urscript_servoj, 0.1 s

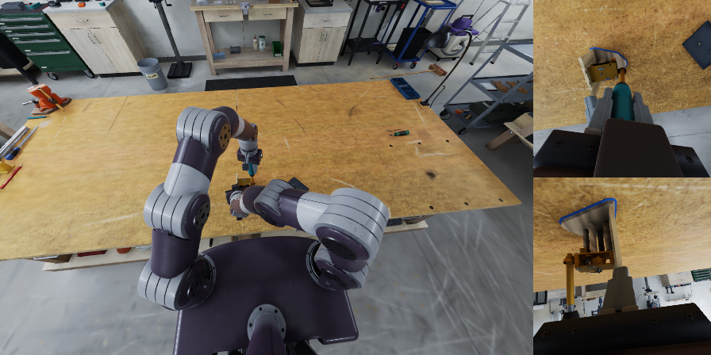R joints -49 17 94 43 -120 33 152, 444 96 129, 76 16 -63, -20 98 0, 0. L joints -22 44 10 85 0 41 1, 488 14 214, 0 0 -100, -37 -93 0, 29. Torso joints 774. Base. Camera 8 -8 876, 54 -5 -84, -10 -99 0
servoj([-0.8583, 0.2965, 1.6423, 0.7533, -2.1000, 0.5825, 2.6451]) # right
rq_move(255) # right
servoj([-0.3890, 0.7612, 0.1762, 1.4829, -0.0060, 0.7180, 0.0124]) # left
rq_move(175) # left
set_torso([0.774])
set_base([0.000, 0.000, 0.0000])

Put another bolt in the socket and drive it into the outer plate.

servoj([-0.8544, 0.3184, 1.6373, 0.7432, -2.0995, 0.5745, 2.6436]) # right
servoj([-0.3880, 0.7569, 0.1733, 1.4823, -0.0004, 0.7312, 0.0051]) # left
rq_move(255) # left
set_base([0.000, 0.000, 0.0001])
